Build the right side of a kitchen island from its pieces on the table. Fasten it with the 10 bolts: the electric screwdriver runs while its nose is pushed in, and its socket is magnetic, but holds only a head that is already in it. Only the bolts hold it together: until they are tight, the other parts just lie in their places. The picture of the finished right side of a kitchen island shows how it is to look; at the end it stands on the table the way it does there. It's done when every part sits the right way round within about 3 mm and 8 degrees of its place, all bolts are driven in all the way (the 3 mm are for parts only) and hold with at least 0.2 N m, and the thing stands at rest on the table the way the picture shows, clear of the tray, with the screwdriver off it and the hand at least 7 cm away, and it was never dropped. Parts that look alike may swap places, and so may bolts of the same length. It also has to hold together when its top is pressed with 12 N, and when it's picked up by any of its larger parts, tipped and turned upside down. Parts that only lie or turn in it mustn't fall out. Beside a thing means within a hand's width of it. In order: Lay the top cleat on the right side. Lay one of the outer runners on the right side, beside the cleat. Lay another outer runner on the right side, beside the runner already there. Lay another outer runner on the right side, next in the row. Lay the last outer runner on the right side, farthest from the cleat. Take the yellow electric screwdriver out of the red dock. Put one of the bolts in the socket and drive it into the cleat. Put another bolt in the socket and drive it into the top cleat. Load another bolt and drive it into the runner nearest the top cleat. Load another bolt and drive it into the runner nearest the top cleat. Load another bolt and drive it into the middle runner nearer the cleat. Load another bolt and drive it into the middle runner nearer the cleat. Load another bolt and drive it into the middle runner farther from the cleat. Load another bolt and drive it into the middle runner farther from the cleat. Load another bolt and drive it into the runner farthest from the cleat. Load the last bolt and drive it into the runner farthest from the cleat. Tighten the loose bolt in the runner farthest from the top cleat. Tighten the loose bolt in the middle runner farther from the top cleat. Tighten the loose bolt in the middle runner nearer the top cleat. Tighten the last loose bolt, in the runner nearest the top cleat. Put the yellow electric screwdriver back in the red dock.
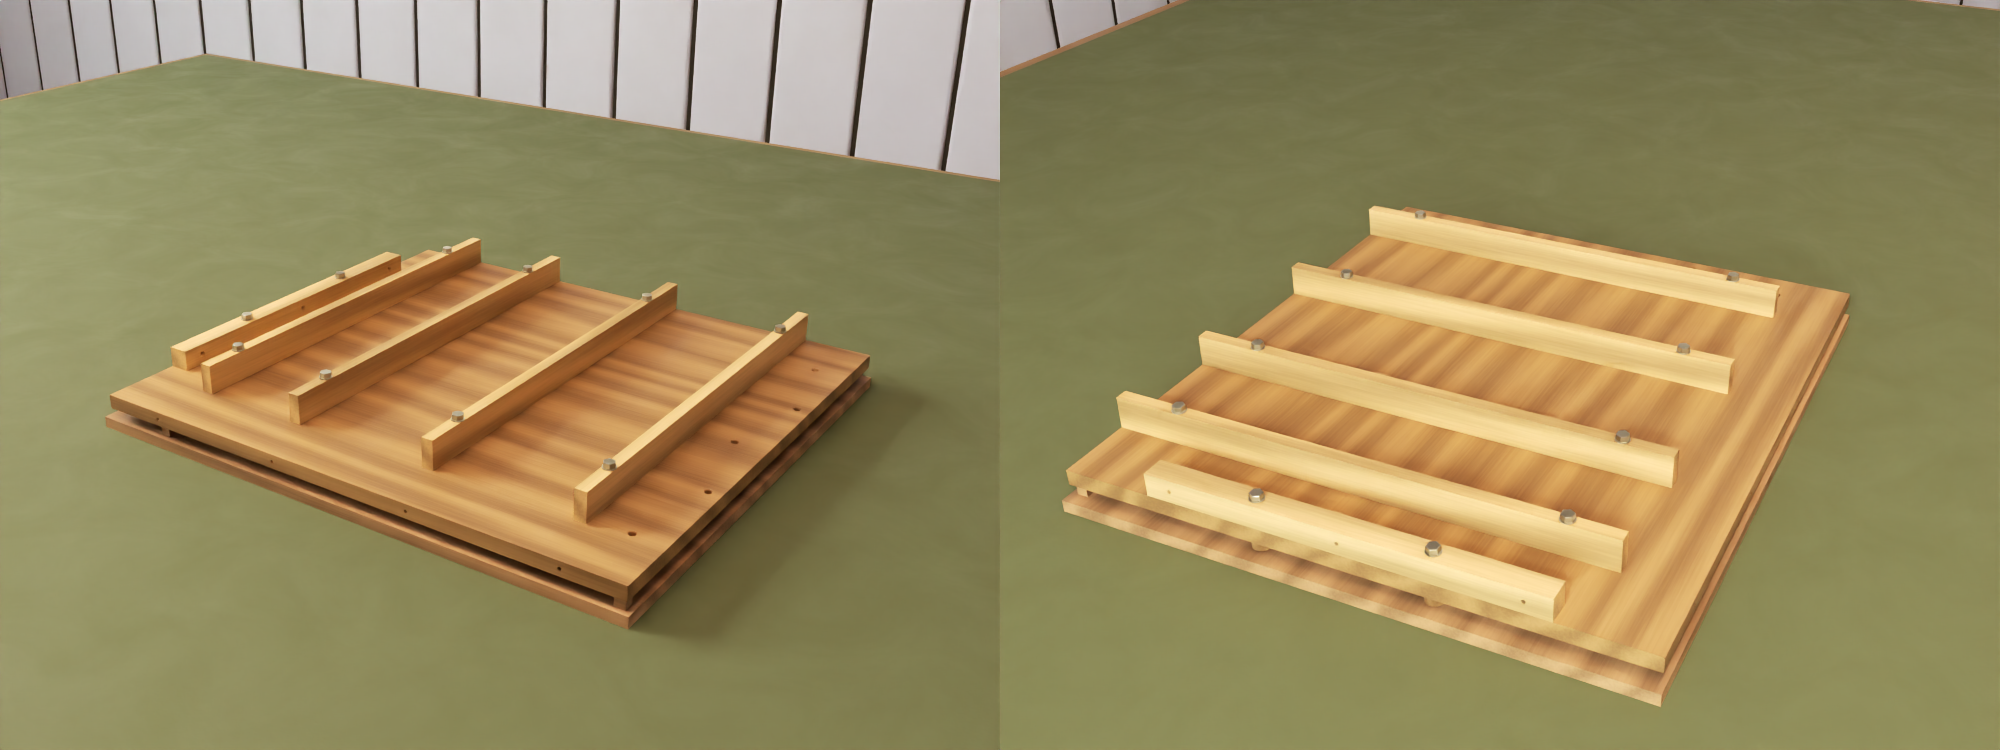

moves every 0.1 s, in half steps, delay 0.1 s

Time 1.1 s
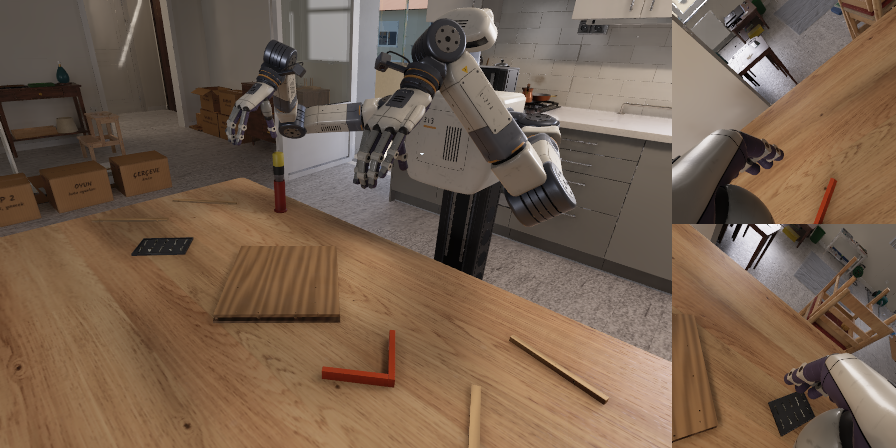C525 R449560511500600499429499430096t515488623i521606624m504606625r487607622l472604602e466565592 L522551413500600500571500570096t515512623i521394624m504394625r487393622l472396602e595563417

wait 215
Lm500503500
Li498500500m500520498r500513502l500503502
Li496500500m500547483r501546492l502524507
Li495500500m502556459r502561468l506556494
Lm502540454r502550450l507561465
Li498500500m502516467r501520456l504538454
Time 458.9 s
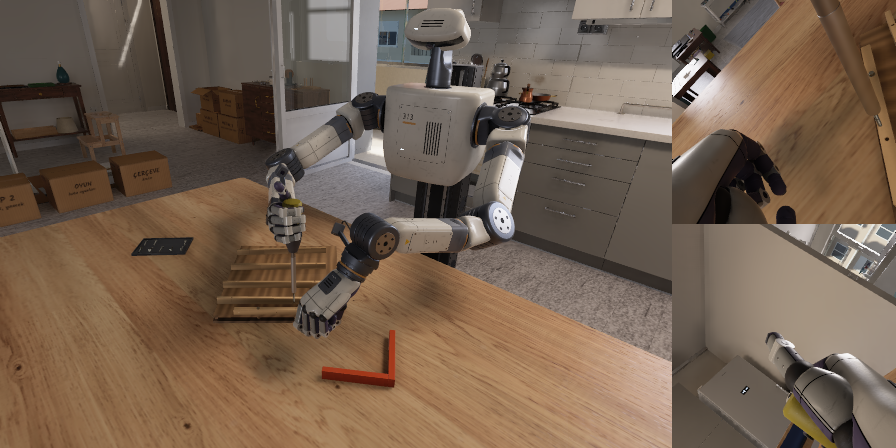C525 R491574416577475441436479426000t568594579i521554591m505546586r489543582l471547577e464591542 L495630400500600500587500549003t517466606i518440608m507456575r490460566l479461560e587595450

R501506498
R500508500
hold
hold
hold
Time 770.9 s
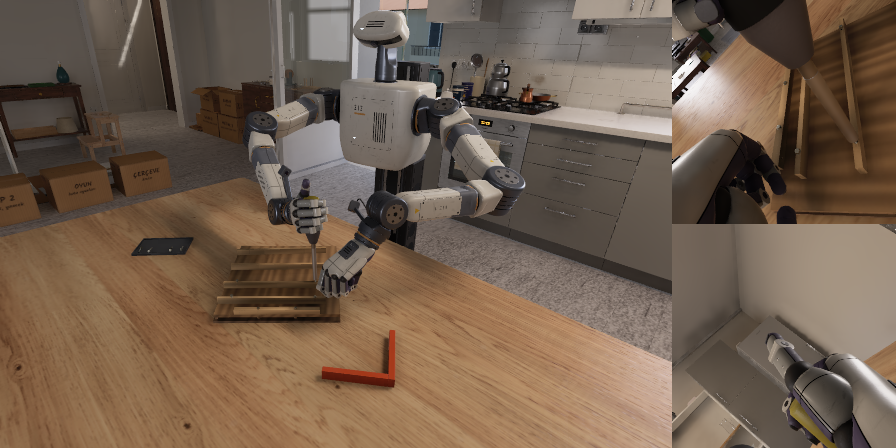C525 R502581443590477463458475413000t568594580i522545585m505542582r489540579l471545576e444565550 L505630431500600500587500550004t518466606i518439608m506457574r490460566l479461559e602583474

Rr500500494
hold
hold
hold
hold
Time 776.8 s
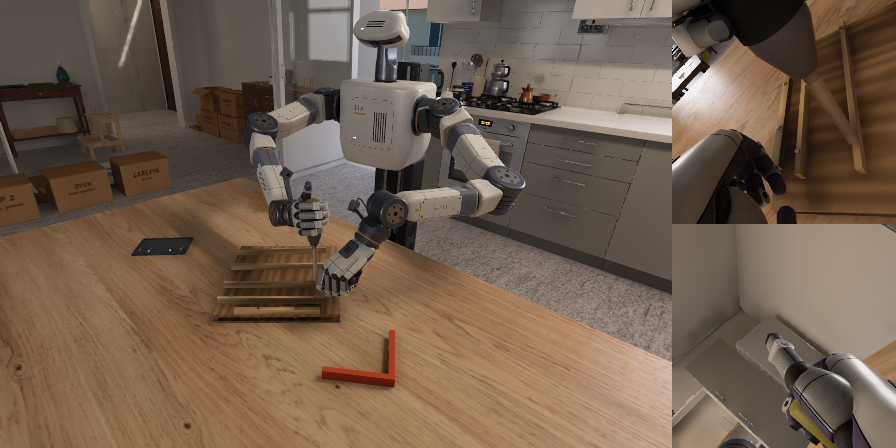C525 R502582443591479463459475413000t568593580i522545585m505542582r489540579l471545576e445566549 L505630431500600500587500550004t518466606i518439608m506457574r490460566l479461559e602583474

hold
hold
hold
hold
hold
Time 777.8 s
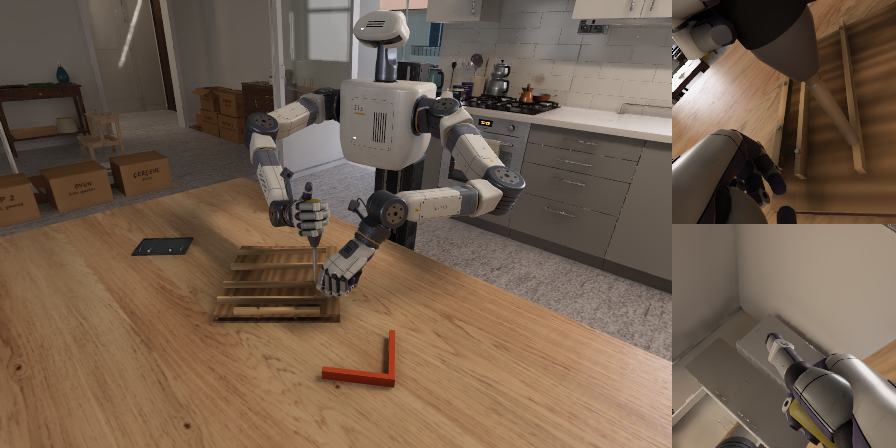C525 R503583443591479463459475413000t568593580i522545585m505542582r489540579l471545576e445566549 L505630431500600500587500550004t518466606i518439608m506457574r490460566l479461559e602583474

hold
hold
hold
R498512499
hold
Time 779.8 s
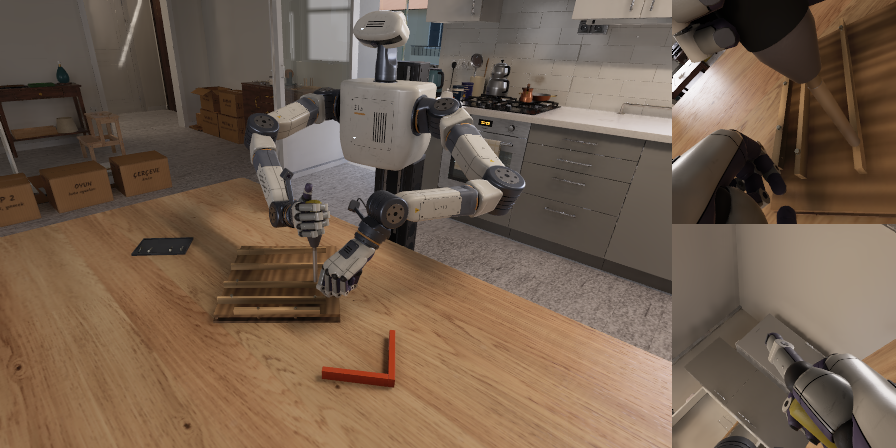C525 R503583443591479463459475413000t568593580i522545585m505542582r489540579l471545576e445567549 L505630431500600500587500550004t518466606i518439608m506457574r490460566l479461559e602583474

hold
hold
hold
Rm500500494
R498510499r500500494
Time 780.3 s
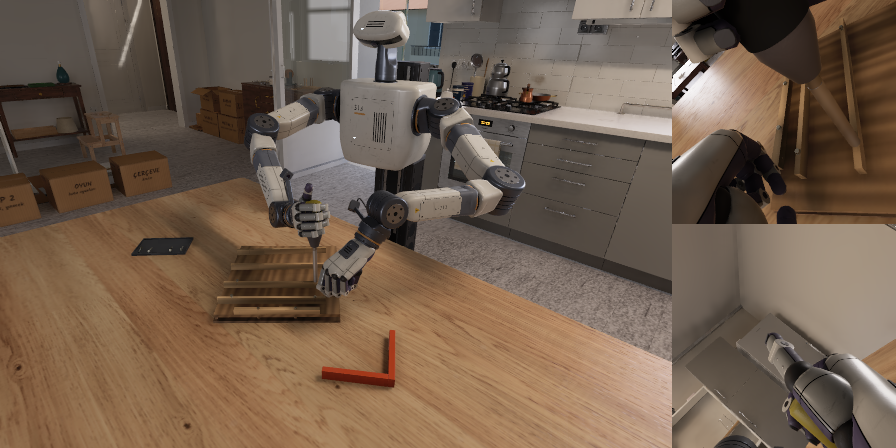C525 R503583443591479464459475412000t568593580i522545585m505541582r489540579l471545576e445567549 L505630431500600500587500550004t518466606i518439608m506457574r490460566l479461559e602583474

hold
hold
hold
hold
hold
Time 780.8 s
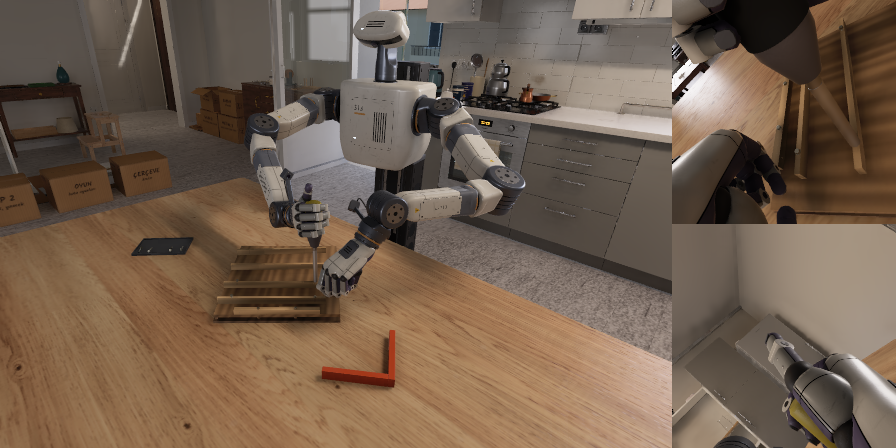C525 R503583443591479463459475413000t568593580i522545585m505541582r489540579l471545576e445567549 L505630431500600500587500550004t518466606i518439608m506457574r490460566l479461559e602583474

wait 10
R498508499
R498504499
R493500501501500494500
R484498501500500491500
R467498500502500481500
R451500501502500472500
R437502502502500463500
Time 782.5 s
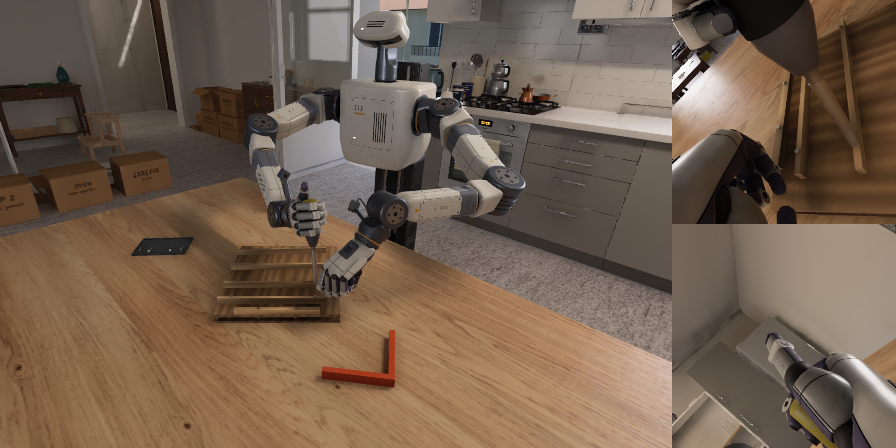C525 R499582443589472463457478412000t568593580i522545585m505541582r489540579l471545576e444568550 L505630431500600500587500550004t518466606i518439608m506457574r490460566l479461559e602583474

R434504500501500461500
R435508498502500461500
R439512498502500463500
R450514499502502468500
R463514498502502477500
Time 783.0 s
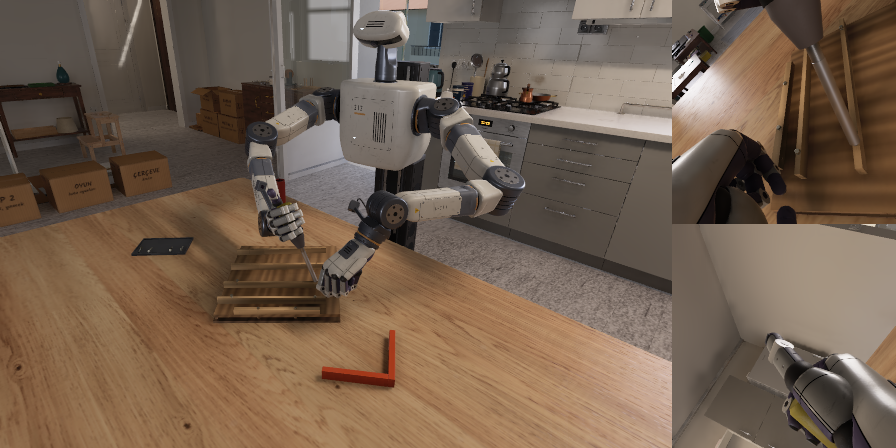C525 R484581443577447463453492412000t568593580i522545585m505541582r489540579l471545576e445576552 L505630431500600500587500550004t518466606i518439608m506457574r490460566l479461559e602583474

R477508498502500486500
R489502499502500492500
R497496501
R500492500501500498500
R500490500
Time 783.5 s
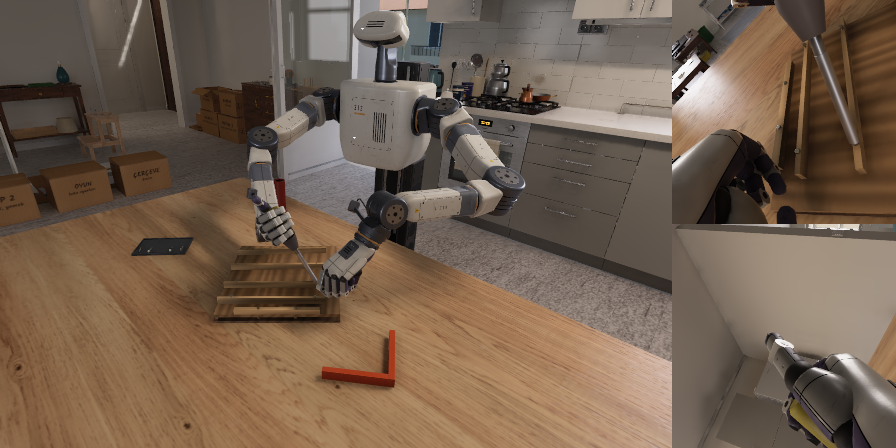C525 R479582443571441462451497413000t568593580i521545585m505541582r489540579l471545576e445577552 L505630431500600500587500550004t518466606i518439608m506457574r490460566l479461559e602583474

hold
hold
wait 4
R502498501500500500500
hold
hold
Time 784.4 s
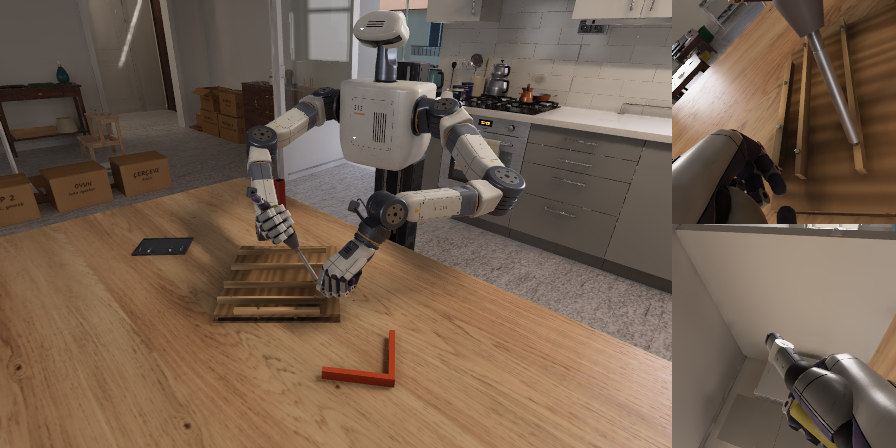C525 R479581443571440462452498413000t568593580i521545585m505541582r489540579l471545576e445577552 L505630431500600500587500550004t518466606i518439608m506457574r490460566l479461559e602583474

R500498500
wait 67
R500492500 L498498499
R497474501501500498500 L487494494499492502500
R485460500503504495500 L473488487499484502500
R454474499509514485500e473484516 L456480480500472500500
R425500496515522476500 L444474474500466500500
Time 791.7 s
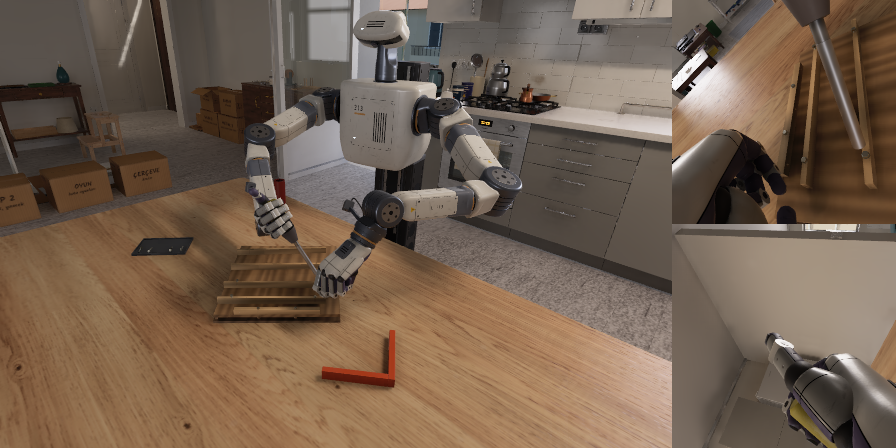C525 R476576442567438459449502414000t568593580i521545585m505541582r489540579l471545576e441574554 L500628428499600500582500557004t518466606i518439608m506457574r490460566l479461559e597583473

R405524496521528470500 L435470470500460500500
R401532494522528466500 L432472466498460499500
R402532492523530464500 L437472469498462499500
R403530490522530466500 L447476476498466499500
R404530489522530466500 L461482484500474500500
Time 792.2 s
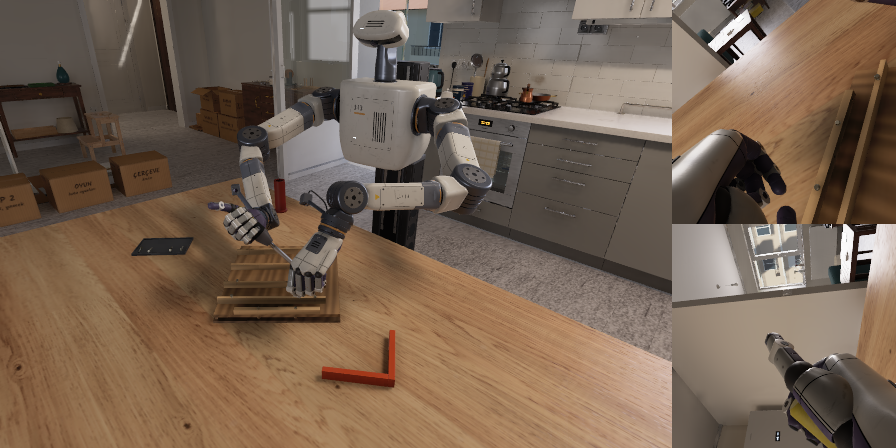C525 R451583440537433435435531431000t568593580i521545585m505541582r489540579l471545576e436579560 L485622421500600500560500580004t518466606i518439608m506457574r490460566l479461559e577580472

R401534490522530466500e492506507 L473490487500482500500
R403534490522528466500
R405534491522528466500 L496498498
R405532491523530464500
R405530491522530466500
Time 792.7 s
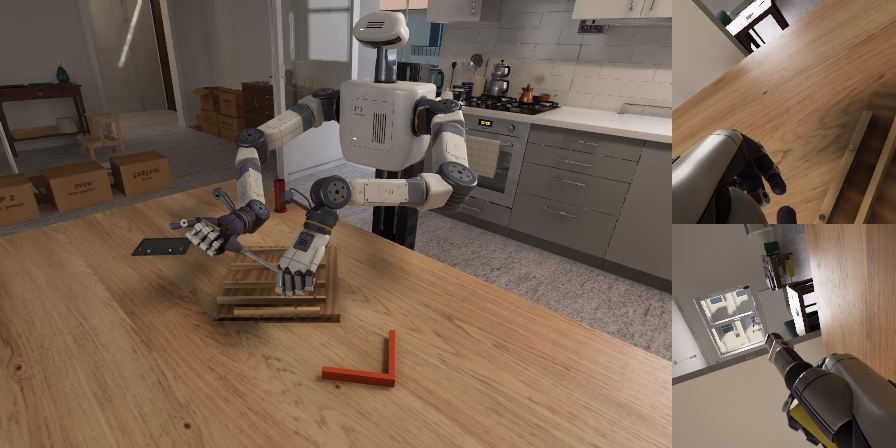C525 R426592437501441419434560455000t568593580i521545585m505541582r489540579l471545576e436580561 L482621419500600500554500584004t518466606i518439608m506457574r490460566l479461559e572580473

R406526489522528466500 L500500500
R412522490519526469500
R433516493516522474500
R453512498513516482500
R477504498
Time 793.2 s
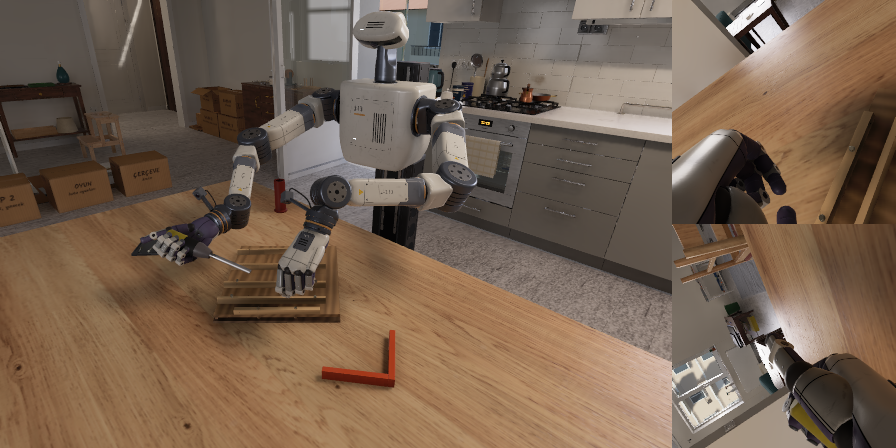C525 R407598435474455415443579476000t568593580i521545585m505541582r489540579l471545576e438578558 L482621419500600500554500584004t518466606i518439608m506457574r490460566l479461559e572580473

hold
hold
R500498500501502498500
hold
R502498501502500496500
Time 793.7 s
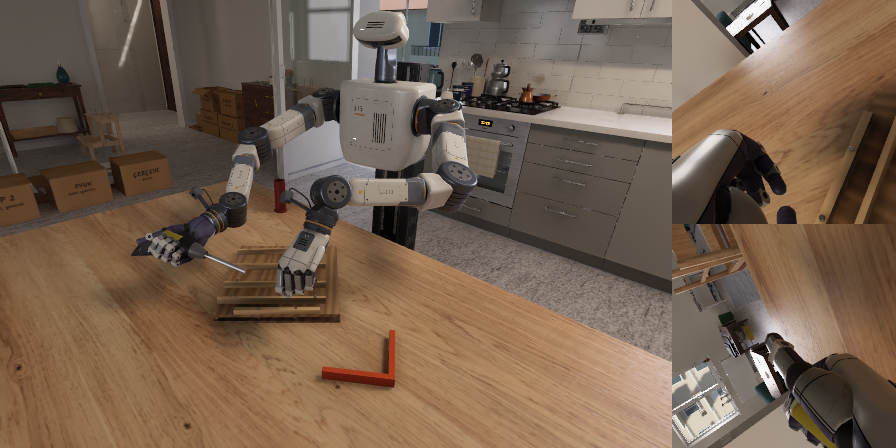C525 R405598435471457415444580478000t568593580i521545585m505541582r489540579l471545576e439578557 L482621419500600500554500584004t518466606i518439608m506457574r490460566l479461559e572580473

hold
hold
hold
hold
B499495496
B497482485
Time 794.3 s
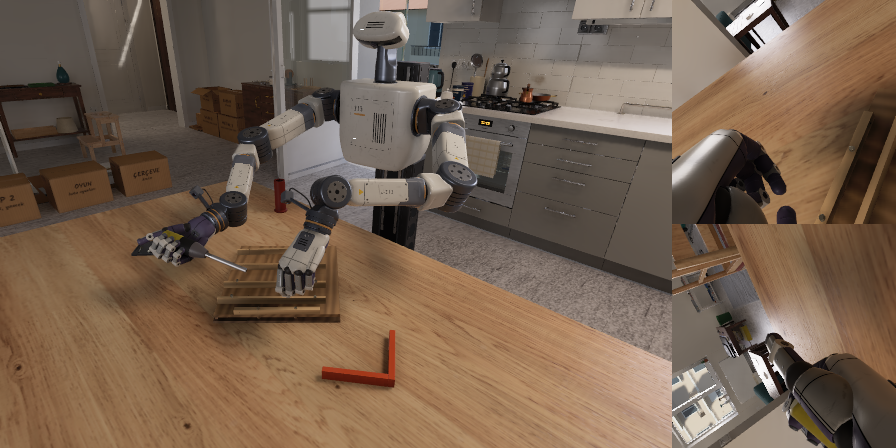C525 R405598435471457414444580479000t568593580i521545585m505541582r489540579l471545576e438578558 L481621420500600500554500584004t518466606i518439608m506457574r490460566l479461559e571580473

B494466472
B493456464
B494457464
B496468473
B499484486
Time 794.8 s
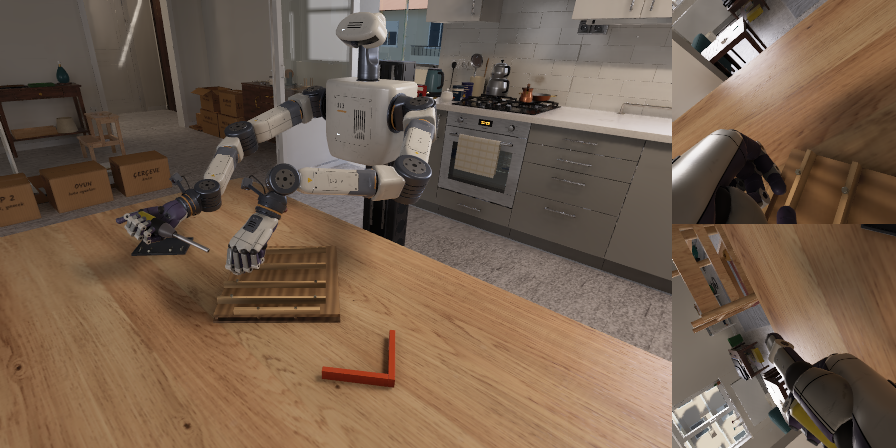C525 R373598467462457418443581484000t568593580i521545585m505541582r489540579l471545576e421578584 L447620443500600500563500578004t518466606i518439608m506457574r490460566l479461559e544580485

B500488489
B498478479
B498463467
B499456461
B500461466
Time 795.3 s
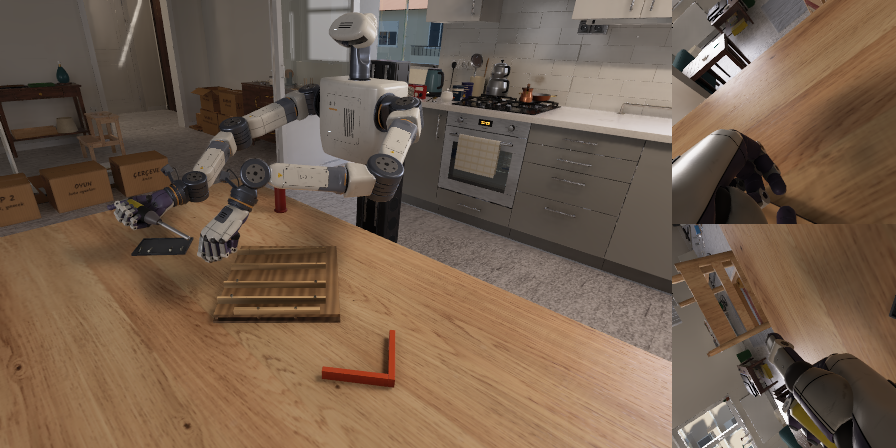C525 R352598490455457422442581490000t568593580i521545585m505541582r489540579l471545576e409577603 L424620460500600500569500572004t518466606i518439608m506457574r490460566l479461559e523580494

B500476479
B500488489
R515494487 B501483486
B502468474
B503456464
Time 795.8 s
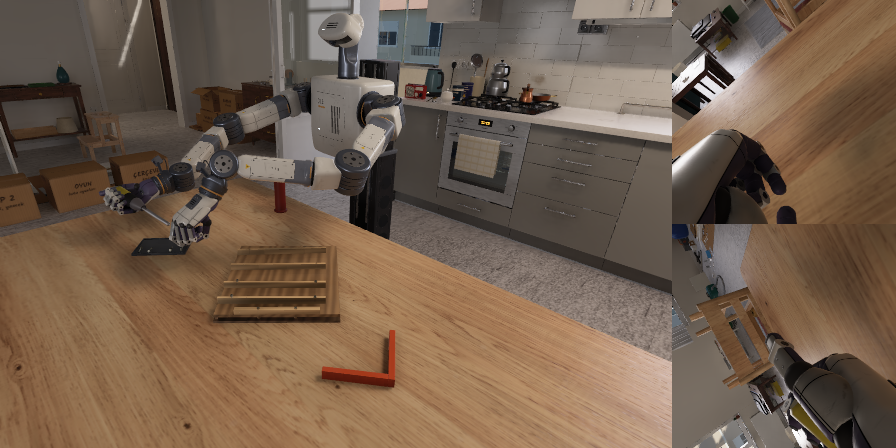C525 R337598510450457425440580494000t568593580i521545585m505541582r489540579l471545576e400578621 L406621475499600501574500567004t518466606i518439608m506457574r490460566l479461559e505580504

B505456463
B505466472
B502484487
hold
hold
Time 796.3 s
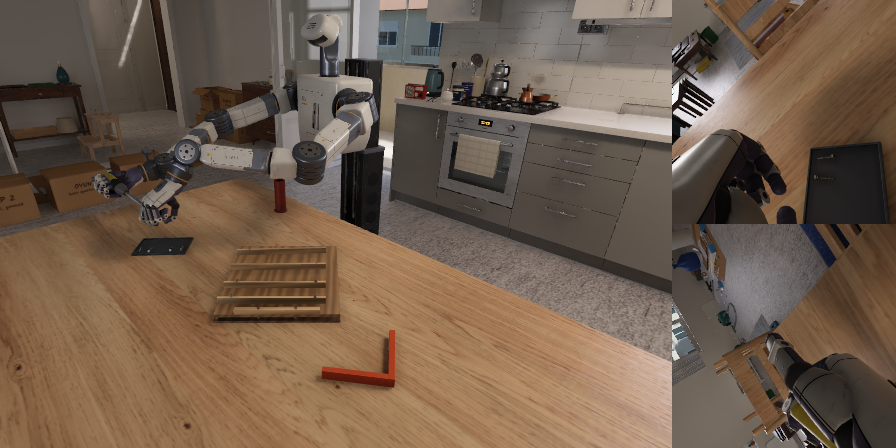C525 R316598537444457429441580499000t568593580i521545585m505541582r489540579l471545576e389578641 L382621497500600500580500561004t518466606i518439608m506457574r490460566l479461559e485580515

hold
hold
hold
hold
hold
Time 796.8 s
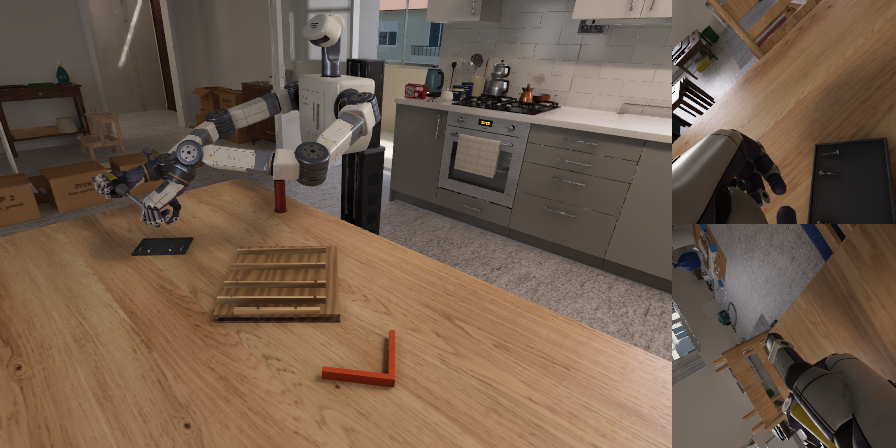C525 R316598536444457429441580499000t568593580i521545585m505541582r489540579l471545576e389578640 L383621496500600500579500561004t518466606i518439608m506457574r490460566l479461559e485580515

hold
hold
hold
hold
R502502501
R502522501
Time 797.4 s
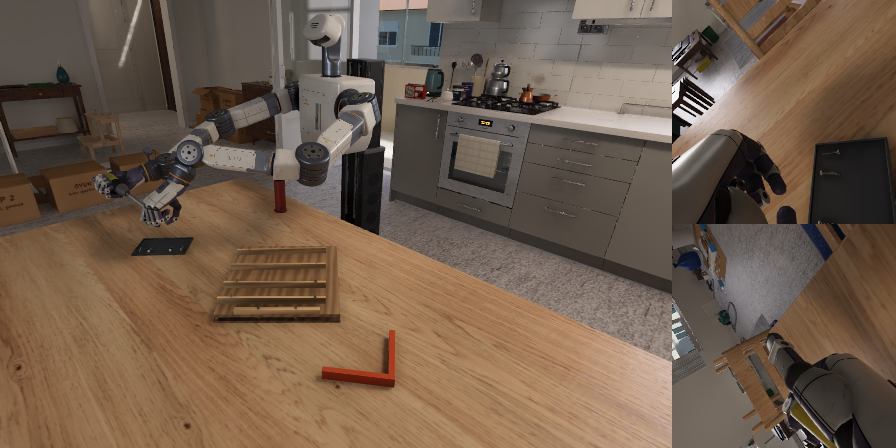C525 R316598536444457429441580499000t568593580i521545585m505541582r489540579l471545576e389578640 L383621496500600500579500561004t518466606i518439608m506457574r490460566l479461559e485580515

R501546503
R501556503
R502546501
R504528502
hold
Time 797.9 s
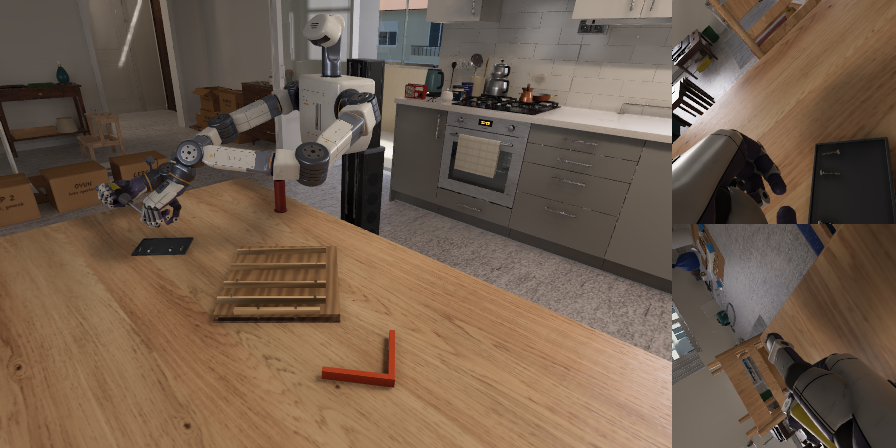C525 R317608537444457429441580499000t568593580i521545585m505541582r489540579l471545576e393583638 L383621496500600500579500561004t518466606i518439608m506457574r490460566l479461559e485580515

hold
hold
hold
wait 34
L497502501t500501500
L484514501499500502500t500499500
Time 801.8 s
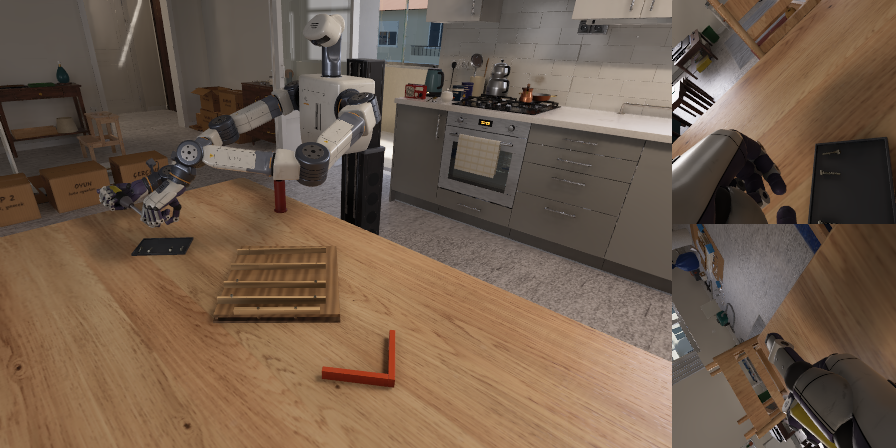C525 R317609537444457429441580499000t568593580i521545585m505541582r489540579l471545576e393583638 L383621496500600500579500561004t518466606i518439608m506457574r490460566l479461559e485580515

L465528504498500504500t500499500
L444546507496502505500
L429558507495502506500t500501500
L424564507493502506500t500498499i500503499m500500499r500500499
L432562504495500506500t500496498i501506497m500500497r500500497l500500498
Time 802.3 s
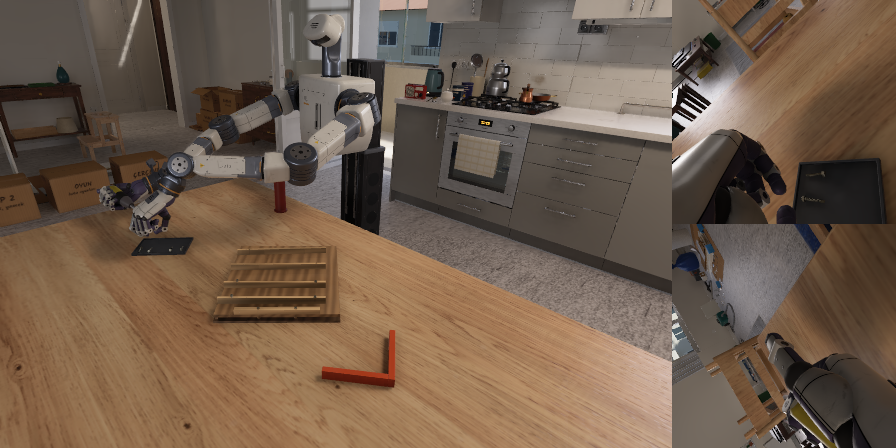C525 R317609537444457429441580499000t568593580i521545585m505541582r489540579l471545576e393583638 L369632497496600498580504560003t518466606i518440608m506457574r490460566l479461559e473582525

L457552502496500505500t500500501i500501500m500499500r500500501l500499500
L480544500t500501501m500500501r500500501
L496526498
Lt500501500l500500501
hold
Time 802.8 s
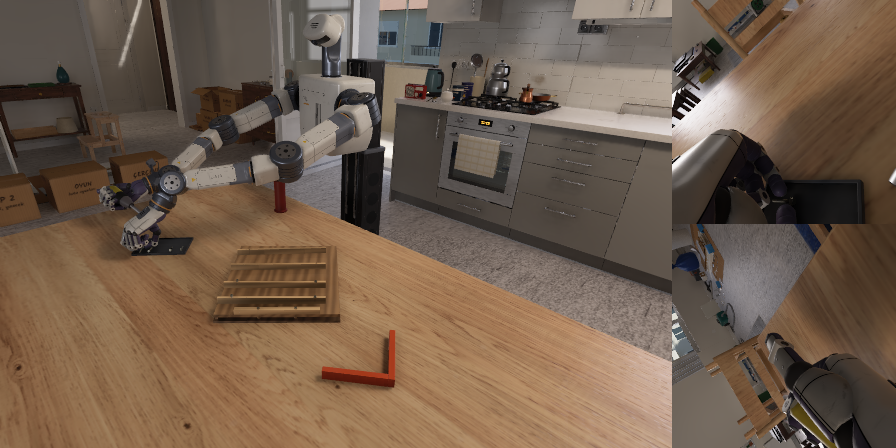C525 R317609537444457429441580499000t568593580i521545585m505541582r489540579l471545576e393583638 L364641497495600496580507560002t518465606i518441608m506457574r490460566l479461559e466584532

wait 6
L500500500
L500502500
hold
L502504501
L505504504i500499500
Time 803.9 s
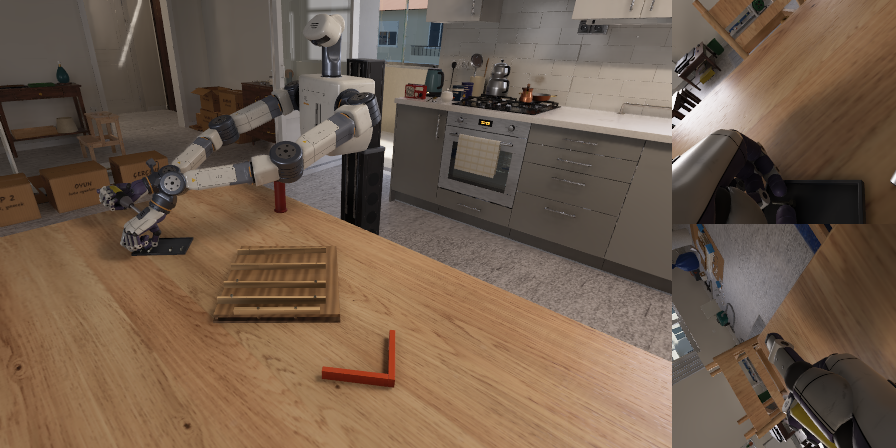C525 R317609537444457429441580499000t568593580i521545585m505541582r489540579l471545576e393583638 L364641497494600496580507560002t518466606i518441608m506457574r490460566l479461560e466584532

L506506505
L508504506
L508504506
L510504507
L508502506
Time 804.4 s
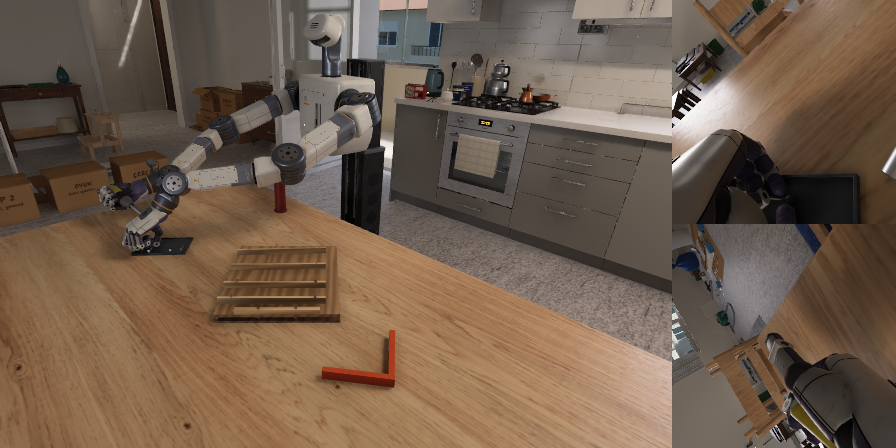C525 R317609537444457429441580499000t568593580i521545585m505541582r489540579l471545576e393583638 L365641498494600496580507560002t518465606i518440608m506457574r490460566l479461560e469585530

hold
L504504502i500501500
Lt500498500i500503499m500500499r500500499l500500499
Lt501496498i501505497m500500497r500500497l500500497
Lt500495498i501506497l501500497
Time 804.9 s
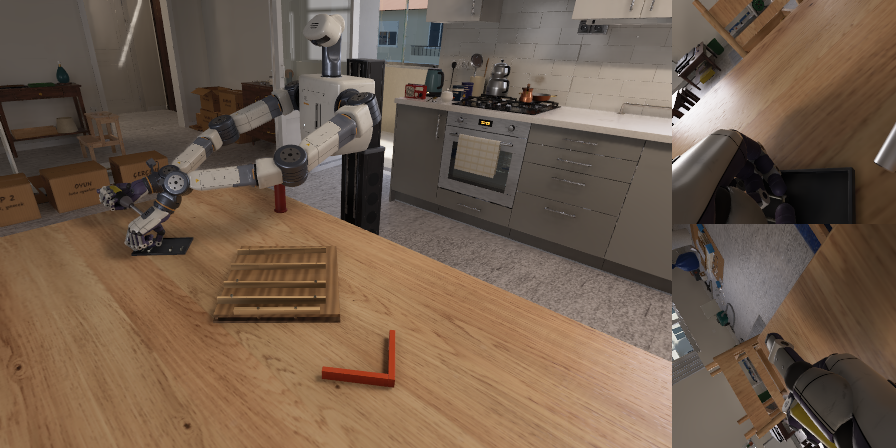C525 R317609537444457429441580499000t568593580i521545585m505541582r489540579l471545576e393583638 L366641498494600496580507560000t518464605i518442607m506457573r490460565l479461559e470586530

Li501504498m500500497r500500497
Lm500500497r500500497l501499498
Lm500500497l500500498
L498502499t500497499i500503499m500500497r500500497l500500498
Lt501497499m500500497r500500497l500500498
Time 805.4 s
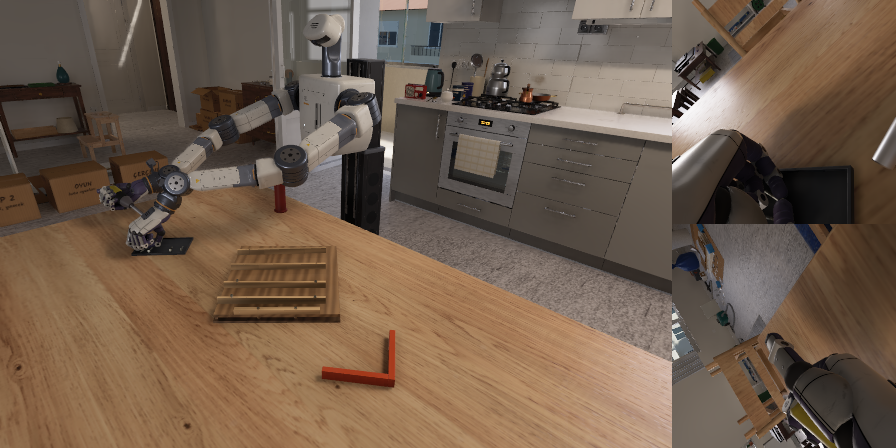C525 R317609537444457429441580499000t568593580i521545585m505541582r489540579l471545576e393583638 L366642499494600496580507560000t518461604i519444606m506457568r490460561l479460555e469586530

L500502500i500503500m500500497l500499498
Lt501497500m500500497r500499497l500499498
Lm500500497l500499498
Lt500500501i500500501m500499498r500499499
L500504500t500497499i500503499r500498499l500499499
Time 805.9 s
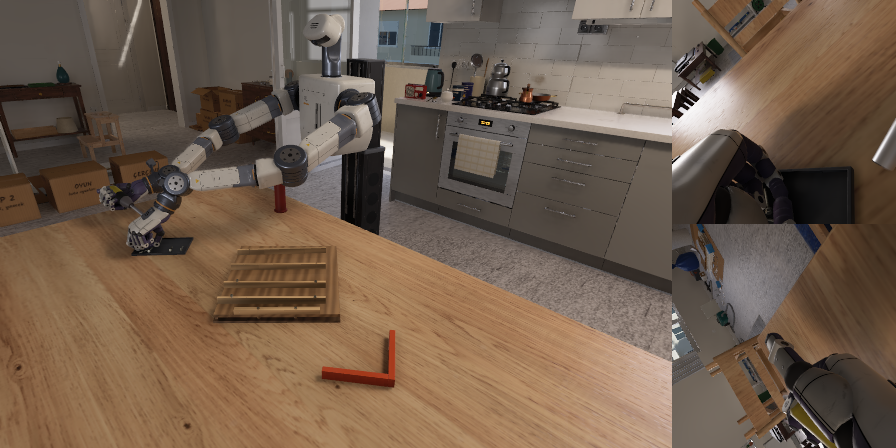C525 R317609537444457429441580499000t568593580i521545585m505541582r489540579l471545576e393583638 L366642498494600496580507560000t518459604i519446606m507457564r490459557l479459552e469586530

Lm500499500
Lm500499500
Lt500497499r499499499
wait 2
Le495558544
hold
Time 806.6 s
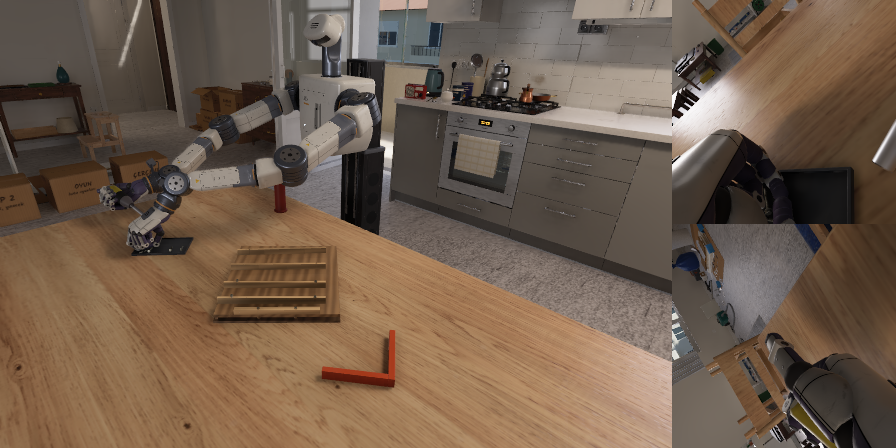C525 R317609537444457429441580499000t568593580i521545585m505541582r489540579l471545576e393583638 L365641499494600496580507559000t518458604i519447606m507455563r490457556l478458551e469587531

R498498499 Lt500499500i500501500m500500502r500501502l501501501
Lt500504501i499497501m500500504r501503503l501501504
Lt500507502i499494502m500503508r500502508l500501505
Lt500508502i499493502m500501508r500501505l500501504
Lt500508502i499493502
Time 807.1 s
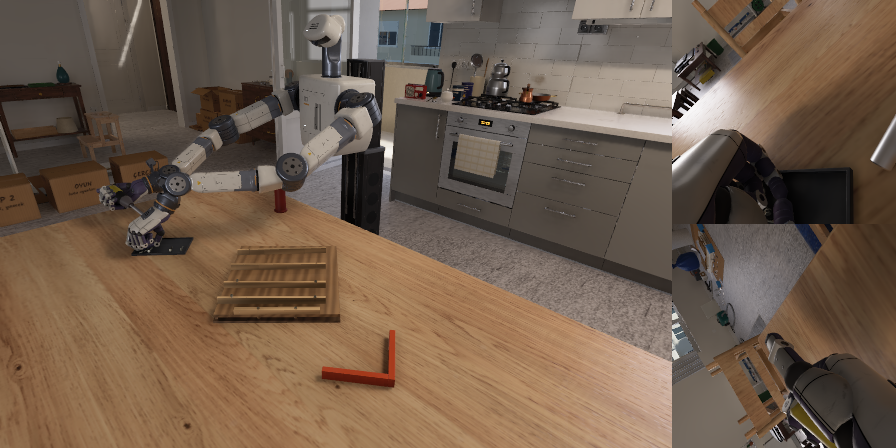C525 R317608537444457429441580499000t568593580i521545585m505541582r489540579l471545576e393583638 L366641499494600496580507560000t518462604i519443607m507457570r490460562l478460556e468593535

L503504499500500500500t499507503m500499503r500500502l500500502
Lt499506503i499496502m500500502r500500502l500500502
Lr500500502
Lt500502501i500501500r500500502l501501502
Lt501498499i501504498m500500499r500500499l501501500
Lt501495498i501506497m500500497r500500497l500500498
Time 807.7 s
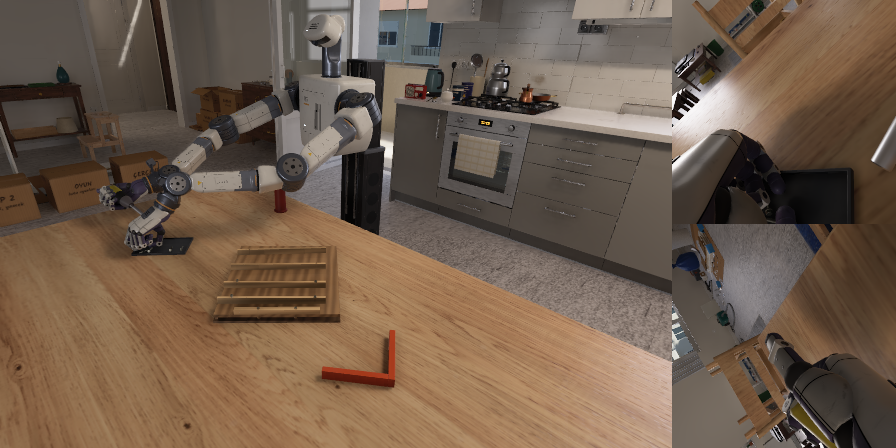C525 R317609537444457429441580499000t568593580i521545585m505541582r489540579l471545576e393583638 L366641499494600496580507559003t517466605i518440607m507457574r490460565l479461559e469593535

L501506498l501500497
L501500498m500500497r500500497
L503480499t499505503i499496503m500500502r500500502l500500502
L500500500t499506504i499495503r500500502l500500502
Lt499505503
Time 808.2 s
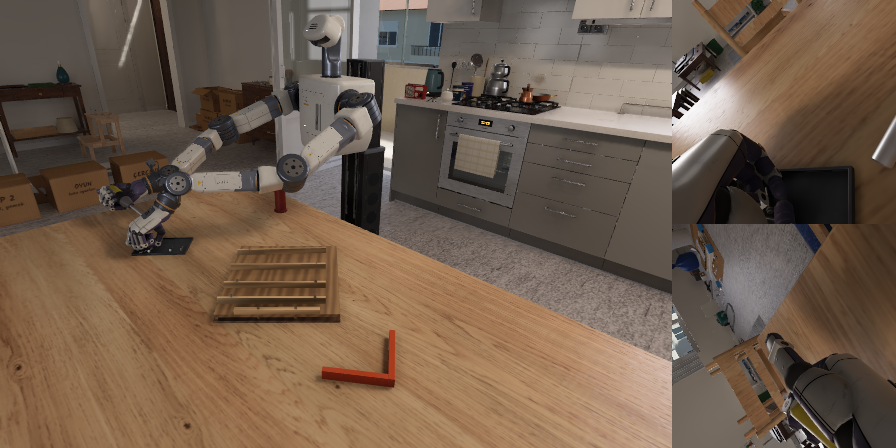C525 R317609537444457429441580499000t568593580i521545585m505541582r489540579l471545576e393583638 L366640498494600496580507560001t518465606i518441607m507457572r490460564l479461558e469593535

Lt500501501m499500502r500500502l500500502
Lr500500502
hold
hold
hold
Lt501502502
hold
hold
hold
Lt501502502
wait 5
Lt502503502
hold
hold
hold
Lt501503503
hold
hold
hold
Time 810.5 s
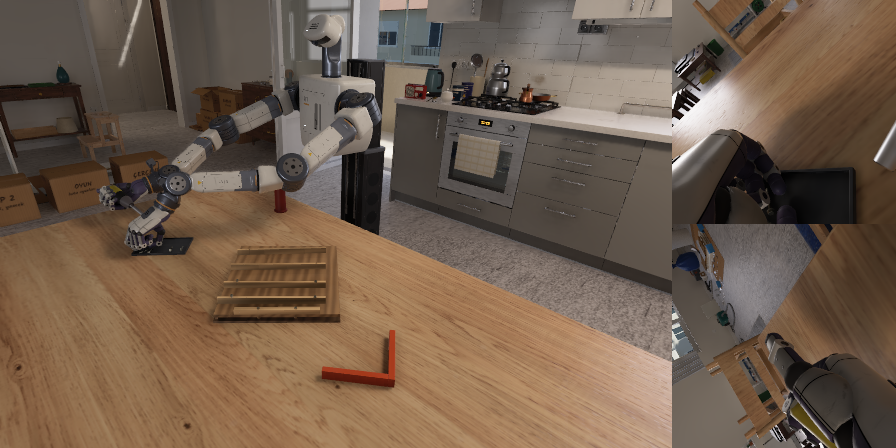C525 R317608537444457429441580499000t568593580i521545585m505541582r489540579l471545576e393583638 L366641498494600496580507560003t518466607i518439608m506457574r490460566l479461560e469593535

hold
hold
hold
Lt500503502
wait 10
Lt501503501
hold
hold
Lt500503501
hold
hold
L502500501t500502500
Li500501500
hold
Lt501500499
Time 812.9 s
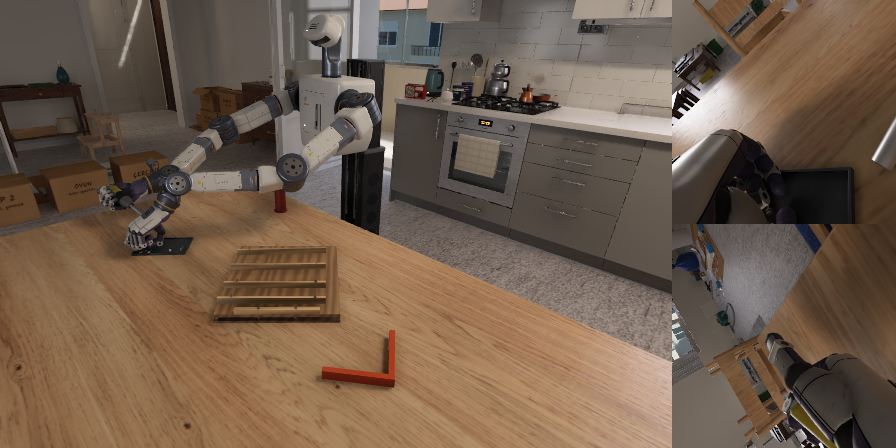C525 R317609537444457429441580499000t568593580i521545585m505541582r489540579l471545576e393583638 L366641499494600496580507560005t518468605i518440608m506457574r490460566l479461560e469593535

hold
Lt500499499
L500504500t500498500
Lt499498501
L500504500i499499500
L500498500t499500502
L500504500i500499501
Lt500501502
hold
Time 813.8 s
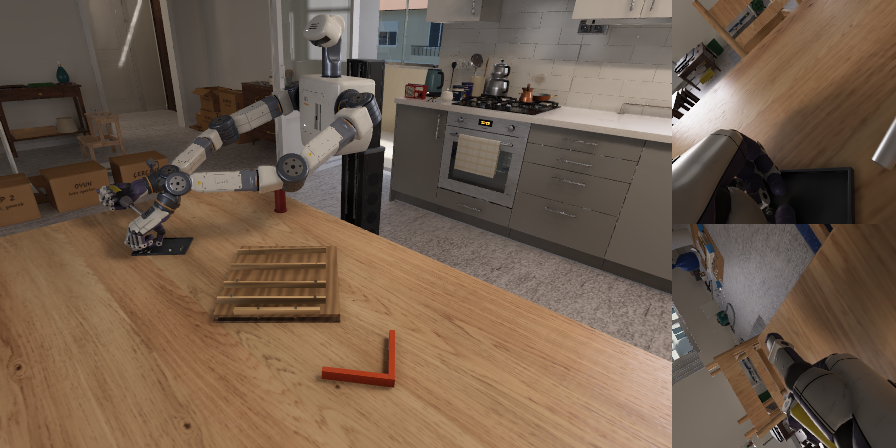C525 R317609537444457429441580499000t568593580i521545585m505541582r489540579l471545576e393583638 L366641499494600496580507560003t517466606i518439608m506457574r490460566l479461560e469593535

hold
hold
Lt500502502i500501500
hold
hold
hold
hold
Lt500503502
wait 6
L502504501t501503503
L504490500
L510470498
L530448496502500496500t500503502
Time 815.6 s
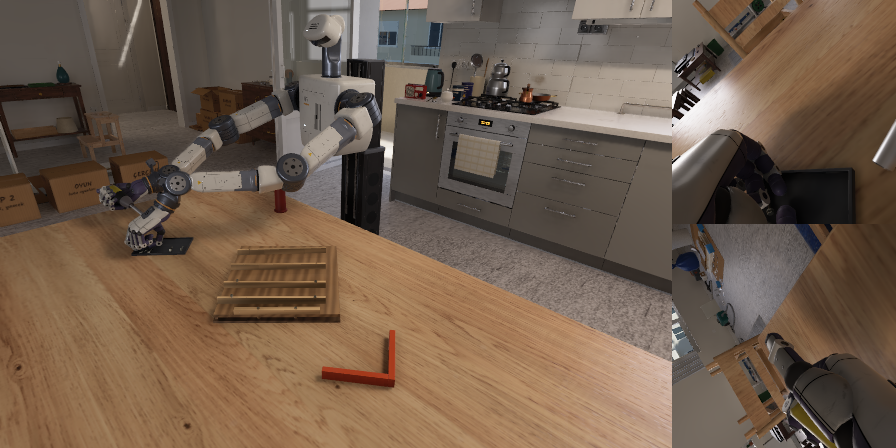C525 R317609537444457429441580499000t568593580i521545585m505541582r489540579l471545576e393583638 L366640498494600496580507560004t518467608i518440608m506457574r490460566l479461560e470593534

L554432494504500495500t500499499
L571432489505498494500t499498498
L573434485505498494500
L558446489
L542460495504500495500t500499499
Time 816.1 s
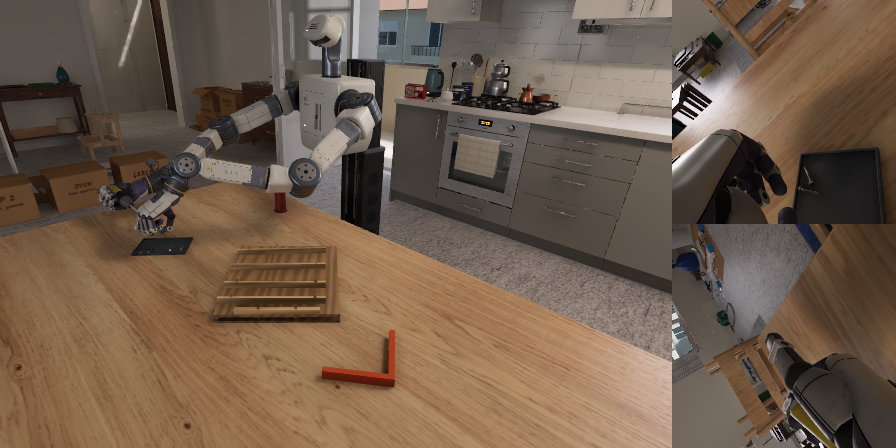C525 R317609537444457429441580499000t568593580i521545585m505541582r489540579l471545576e393583638 L379625496498600499579503561004t517467607i518440608m506457574r490460566l479461560e481594525

L525480498
L512492499
hold
hold
hold
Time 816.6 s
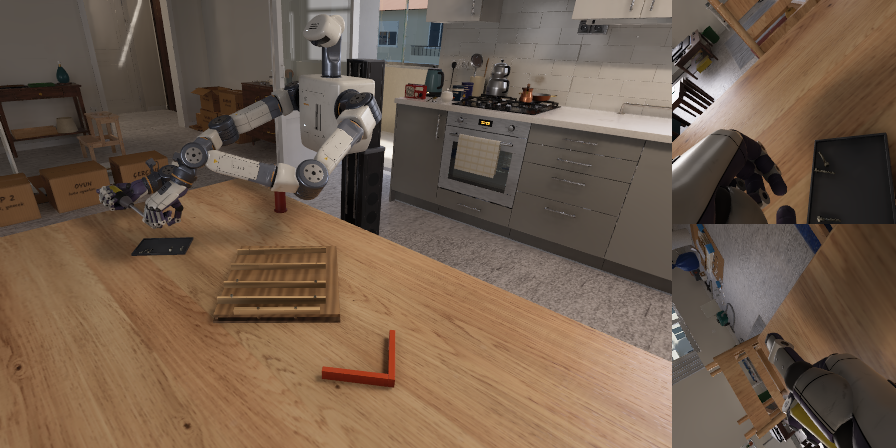C525 R317609537444457429441580499000t568593580i521545585m505541582r489540579l471545576e393583638 L384621496500600500579500561003t517466606i518440608m506457574r490460566l479461560e483594523

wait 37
R494494508501502498500 L503498499500506500500
R484488521501504498500 L508498497500516500500
R468478540500508500500 L515498491500530500500
R454470556500510500500 L519500487498540499500
R448464564500512500500 L521498483500548500500
